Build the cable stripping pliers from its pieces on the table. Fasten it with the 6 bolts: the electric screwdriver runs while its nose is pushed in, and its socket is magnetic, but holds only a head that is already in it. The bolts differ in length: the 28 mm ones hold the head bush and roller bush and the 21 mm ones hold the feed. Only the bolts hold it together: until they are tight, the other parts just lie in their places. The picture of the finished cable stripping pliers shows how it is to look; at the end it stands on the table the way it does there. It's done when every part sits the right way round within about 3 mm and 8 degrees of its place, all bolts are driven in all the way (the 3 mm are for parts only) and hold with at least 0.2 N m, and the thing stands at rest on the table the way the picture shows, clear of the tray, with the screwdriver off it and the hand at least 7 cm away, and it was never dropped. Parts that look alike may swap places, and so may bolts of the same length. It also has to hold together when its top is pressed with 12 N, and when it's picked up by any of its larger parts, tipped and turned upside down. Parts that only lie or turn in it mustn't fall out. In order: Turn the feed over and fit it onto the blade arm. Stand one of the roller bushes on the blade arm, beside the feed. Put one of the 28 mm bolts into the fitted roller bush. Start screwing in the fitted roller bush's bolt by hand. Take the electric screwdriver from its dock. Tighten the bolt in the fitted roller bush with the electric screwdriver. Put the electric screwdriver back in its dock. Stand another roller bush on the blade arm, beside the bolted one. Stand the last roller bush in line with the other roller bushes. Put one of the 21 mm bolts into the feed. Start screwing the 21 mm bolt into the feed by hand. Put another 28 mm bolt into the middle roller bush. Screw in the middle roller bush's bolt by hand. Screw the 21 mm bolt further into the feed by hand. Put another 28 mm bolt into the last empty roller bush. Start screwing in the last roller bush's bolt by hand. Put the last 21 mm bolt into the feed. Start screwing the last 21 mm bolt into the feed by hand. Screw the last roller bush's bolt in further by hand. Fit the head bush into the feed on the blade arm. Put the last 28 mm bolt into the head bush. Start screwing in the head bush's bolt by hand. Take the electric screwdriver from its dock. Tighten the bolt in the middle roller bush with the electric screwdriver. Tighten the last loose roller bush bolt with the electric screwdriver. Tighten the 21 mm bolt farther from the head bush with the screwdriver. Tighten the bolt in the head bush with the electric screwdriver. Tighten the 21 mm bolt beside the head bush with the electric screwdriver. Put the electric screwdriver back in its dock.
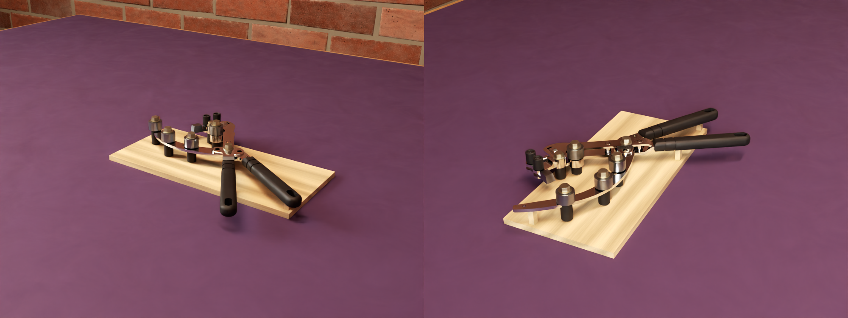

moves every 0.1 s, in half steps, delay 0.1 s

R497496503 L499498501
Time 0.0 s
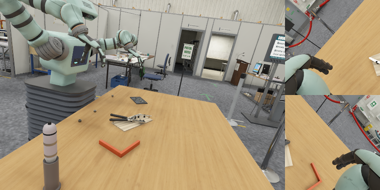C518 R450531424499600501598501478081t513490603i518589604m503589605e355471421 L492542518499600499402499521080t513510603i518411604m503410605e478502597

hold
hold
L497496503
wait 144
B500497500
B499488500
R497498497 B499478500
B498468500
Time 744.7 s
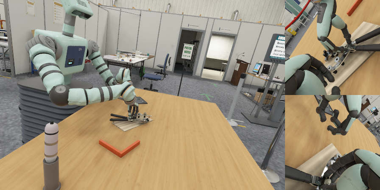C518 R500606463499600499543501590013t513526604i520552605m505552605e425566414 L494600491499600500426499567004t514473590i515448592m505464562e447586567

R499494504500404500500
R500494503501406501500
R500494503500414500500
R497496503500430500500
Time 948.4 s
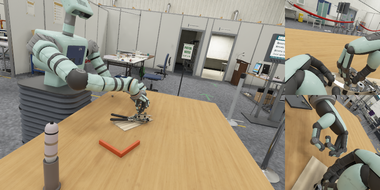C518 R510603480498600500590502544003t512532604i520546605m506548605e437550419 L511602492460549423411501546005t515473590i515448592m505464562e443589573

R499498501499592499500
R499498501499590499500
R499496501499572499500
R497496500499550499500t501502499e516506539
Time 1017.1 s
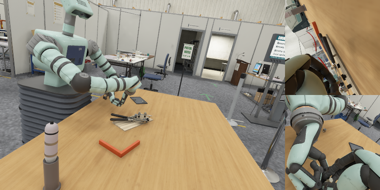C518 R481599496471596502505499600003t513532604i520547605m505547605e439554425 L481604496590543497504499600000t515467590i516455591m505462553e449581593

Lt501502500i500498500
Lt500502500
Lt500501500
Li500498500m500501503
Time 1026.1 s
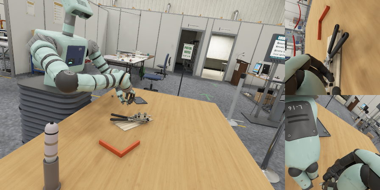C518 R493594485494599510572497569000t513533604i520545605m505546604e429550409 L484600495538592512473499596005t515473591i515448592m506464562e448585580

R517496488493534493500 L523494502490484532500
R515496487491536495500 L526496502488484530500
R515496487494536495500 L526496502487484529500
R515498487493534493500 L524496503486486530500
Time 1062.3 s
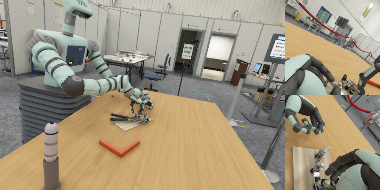C518 R505603474499600500600501496021t512523605i520556605m505556605e433557418 L518603494455517412411500546005t515473591i515448592m506464562e448585567

R500498500500480500500t503527489i498487496m499487495
R499496501500462500500t503527487i498486495m499487494
R497496500500442500500t501515492i499491497m499491496
R497498500501426501500t500506498i499494498m500494497
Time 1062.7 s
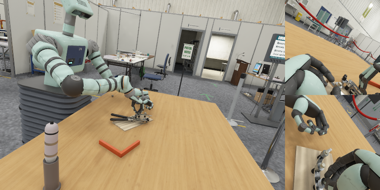C518 R505603474499600500599501517000t514539600i519549603m505550604e432555414 L518603494455517412411500546005t515473591i515448592m506464562e448585567

R499496501501420501500t500501500i499497499m500496498
R500496500501418499500t500497502i499498500m501497499
R501498499501418499500t500495503i500499500m501498499
R500498500500420500500t500493504i500500501m501499500
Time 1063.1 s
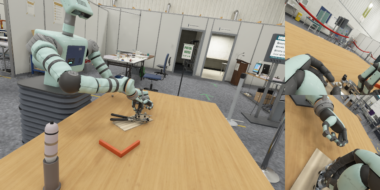C518 R505603474499600499576502565000t514541599i519549604m505550604e432551412 L518603494455517412411500546005t515473591i515448592m506464562e448585567

R499500501501420501500t499492503i500501501
R496500502501422501500t499491503i500502501m500502501
R496502502500436500500t499491502
R497500503500456500500t500497501m500501501
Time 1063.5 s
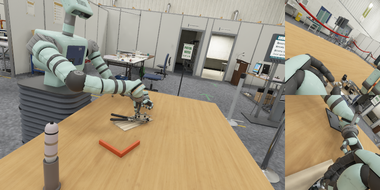C518 R506603475500600499520501598005t513533603i520550605m505549604e438551421 L518603494455517412411500546005t515473591i515448592m506464562e448585567

R497500500500478500500t500495501i500502500m500504501
Rt500496501m500504502
R496494502500504500500
R496494502500504500500m500501500
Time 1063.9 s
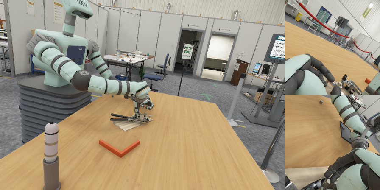C518 R506603475500600500506500600013t513527604i520552605m505553605e439551423 L518603494455517412411500546005t515473591i515448592m506464562e448585568

hold
R499496501
hold
hold
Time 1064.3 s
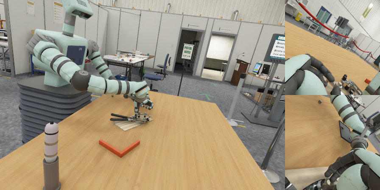C518 R506603475500600500507500600014t513526604i520552605m505553605e439551423 L518603494455517412411500546005t515473591i515448592m506464562e448585568

hold
R497498500500498500500
R499498499499496501500
hold
R497496500499498499500
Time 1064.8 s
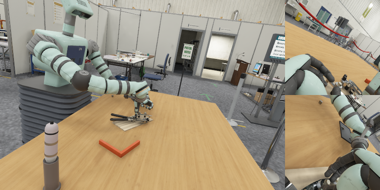C518 R506603475499600499505501600014t513526604i520552605m505553605e440551424 L518603494455517412411500546005t515473591i515448592m506464562e448585568

hold
hold
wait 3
Rt500504500i500497500m500496500
Rt500505500i500496500m500495500
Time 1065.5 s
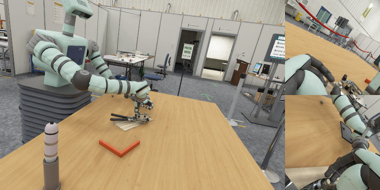C518 R506603475500600499505501600014t513526604i520552605m505553605e440551424 L518603494455517412411500546005t515473591i515448592m506464562e448585568

Rt500505500m500495500
Rt500501500i501500500m500499500
Rt500504499i500499500m500498499
hold
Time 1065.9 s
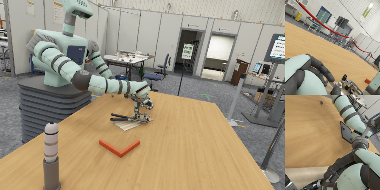C518 R506603475500600499505501600006t513530605i520549605m505549605e440551424 L518603494455517412411500546005t515473591i515448592m506464562e448585568

R497498500500506500500
R497498500500524500500i500499499
R497496500500546500500
R497498500500570500500i500499500
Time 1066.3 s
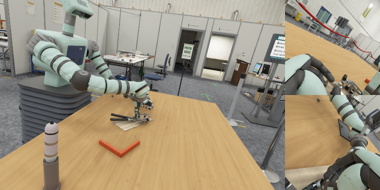C518 R506603475500600499513502599004t513532604i520548605m505548605e439551422 L518603495455517412411500546005t515473591i515448592m506464562e448585567

R497498500500588500500
R496498502500594500500
R496498502500594500500
R496498502501594499500t501502499m500499500
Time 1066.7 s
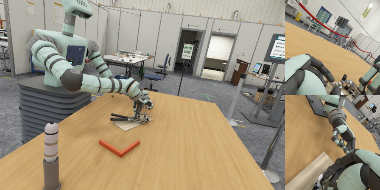C518 R506603474498600498575503566003t512533604i520548605m505548604e433548412 L518603494455517412411500546005t515473591i515448592m506464562e448585567

R497498503501594499500
R499500501500594500500
R499500501499596499500
R499498501497594500500
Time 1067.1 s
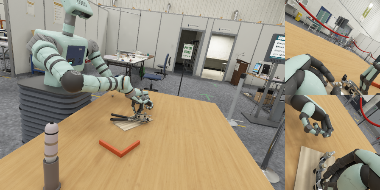C518 R505603474498600501600502500003t512533604i520548605m505547604e435553417 L518603494455517412411500546005t515473591i515448592m506464562e448585567

R499498501497588500500
R499498501497570500500
R499498501497548500500
R499498501497524500500
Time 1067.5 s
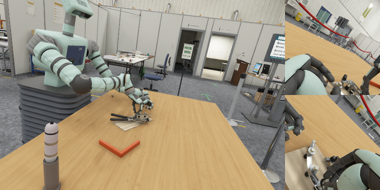C518 R505603474499600502583502445003t512532604i520548605m505547604e439557428 L518603495455517412411500546005t515473591i515448592m506464562e448585567

R497498500
R497498500499502501500
hold
hold
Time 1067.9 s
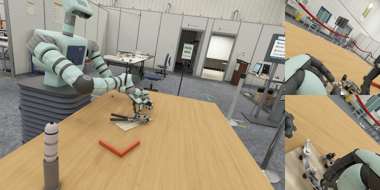C518 R504603474499600502579502439003t512532604i520548605m505547604e440558430 L518603494455517412411500546005t515473591i515448592m506464562e448585567

hold
Rt501501500
Rt500499500i500499500
Ri500501500m500501500
Rt500498500i500502500m500502500
Rt500498500i500503500m500503500
hold
Ri500502500m500502500
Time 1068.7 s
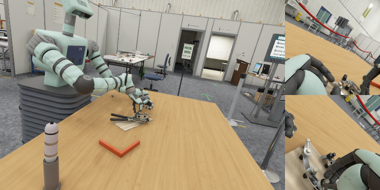C518 R504603474499600501579502439008t511530604i520551605m505550604e440558430 L518603495455517412411500546005t515473591i515448592m506464562e448585567

Rt501498500m500502500
R497498500500488500500m500502501
R497498497500470500500t501498501
R497498497500448500500t501498501
R496496499500424500500
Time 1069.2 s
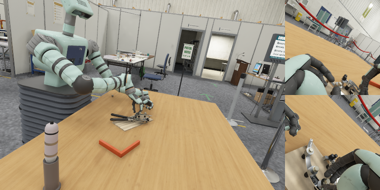C518 R505603474498600501588502452012t512528604i520552605m505552605e438557425 L518603495455517412411500546005t515473591i515448592m506464562e448585568

R497496497500408500500e477472440
R499496499501406501500
R499494499503406500500
R499496499503404500500
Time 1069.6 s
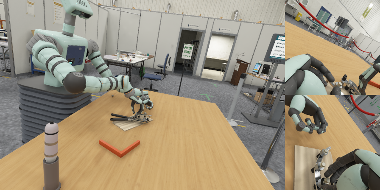C518 R505603474497600499598503519013t513526605i520552605m505552605e433551413 L518603494455517412411500546005t515473591i515448592m506464562e448585567

R499496499503404500500
R500494500503406500500
R501494501503408500500
R501494501501406501500
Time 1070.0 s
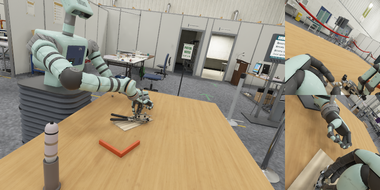C518 R505603474499600498568502574013t513526605i520552605m505552605e434547412 L518603494455517412411500546005t515473591i515448592m506464562e448585567

R499496501501416501500
R497496503503434500500
R497496503501460499500
R497496500500484500500
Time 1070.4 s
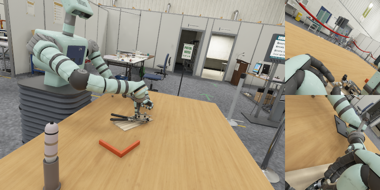C518 R506603475500600499509501600013t513526605i520552605m505552605e440550423 L518603494455517412411500546005t515473591i515448592m506464562e448585567

R497496500
hold
Rt500505500i500495500m500495500
hold
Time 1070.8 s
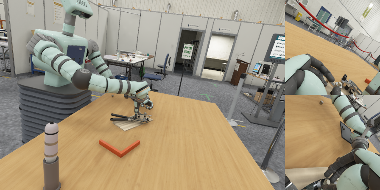C518 R506603475499600499505501600011t513527605i520551605m505551605e440550424 L518603494455517412411500546005t515473591i515448592m506464562e448585567

Rt500502500i500499500m500499500
Rt500505498i499499499m500498499
R497496500500510500500
R497496500500530500500t500505499i500498500
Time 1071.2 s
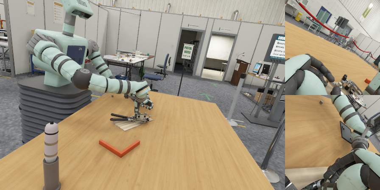C518 R506603475499600499508501600004t513531604i519548605m505548605e440550423 L518603494455517412411500546005t515473591i515448592m506464562e448585567

R497498500499554499500m500498499
R496498499499576499500
R496498499500590500500
R496500502500594500500t501503499i499498499
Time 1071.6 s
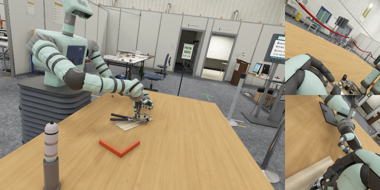C518 R506603474499600498559502581002t512533604i520547605m505548604e435547413 L518603494455517412411500546005t515473591i515448592m506464562e448585567

R497500503500594500500
R496500502501594499500m500498500
R496500502501594499500i500499500
R499500501500596500500
